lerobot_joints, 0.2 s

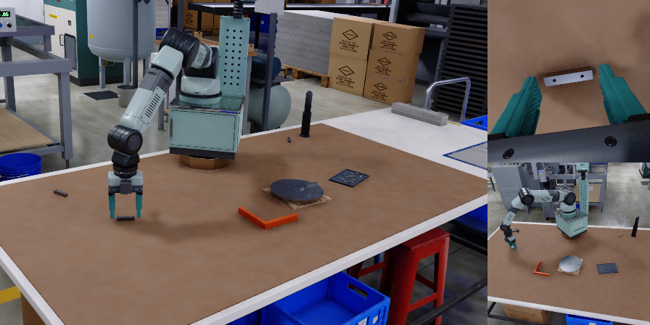R joints 1 69 -20 77 30 39 -50, 556 -152 26, 0 0 -100, -30 95 0, 64. Camera 1976 261 739, -94 -5 -35, -8 99 7
{"j1.pos": 0.6, "j2.pos": 68.6, "j3.pos": -19.8, "j4.pos": 77.4, "j5.pos": 30.2, "j6.pos": 39.1, "j7.pos": -49.7, "grip.pos": 68}

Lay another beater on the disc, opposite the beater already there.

{"j1.pos": 0.8, "j2.pos": 69.6, "j3.pos": -19.5, "j4.pos": 77.2, "j5.pos": 30.4, "j6.pos": 38.2, "j7.pos": -49.7, "grip.pos": 68}
